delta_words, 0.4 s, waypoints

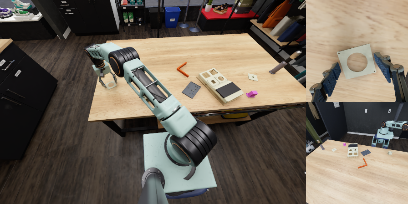R -349 645 549, 0 100 -1, -84 0 -54, 81. Base. Camera 1428, 0 87 50, 100 0 0

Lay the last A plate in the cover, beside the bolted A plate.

R right 0 tipaway 0 close 12 B500500500
